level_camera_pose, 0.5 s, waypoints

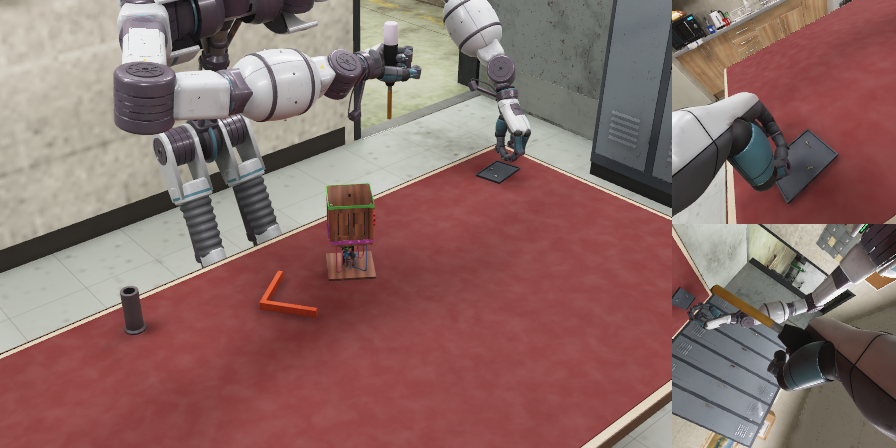R 192 726 1944, 99 3 16, -16 1 99, 0, tips 47 75 129, 29 49 83, 8 48 83. L 463 1139 2250, -15 98 -11, -52 2 86, 0, tips 24 -50 133, 28 -66 135, 9 -56 78. Base. Camera 1180, -1 51 86, 100 2 0
R548681736599503516484501599000t500500500i500500500m500500500 L616785812485598489448502586000t500500500i500500500m500500500 B500500500

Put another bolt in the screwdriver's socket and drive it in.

R548681736599504516484501599000t499504498i501507490m500508490 L604768800461592499466486593000t501493497i501506497
